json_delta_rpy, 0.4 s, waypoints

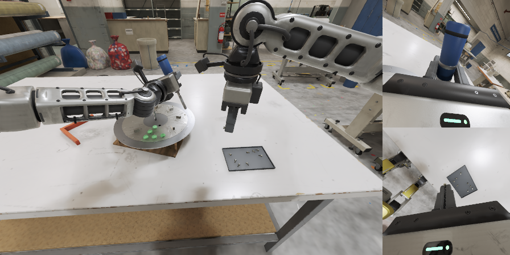R 415 -122 169, 0 1 -100, 93 -37 0, 2. L 678 19 203, 93 -36 -1, -32 -85 41, 34. Base. Head -4 38. Camera 127 -6 397, 78 -6 -62, -7 -100 0

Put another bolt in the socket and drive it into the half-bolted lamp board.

{"right": {"position": {"x": -0.5, "y": -0.2, "z": -0.9}, "grip": 0.00}, "left": {"position": {"x": -67.8, "y": 8.0, "z": 11.9}, "rotation": {"roll": -18.2, "pitch": 7.0, "yaw": -1.6}, "grip": 0.00}}
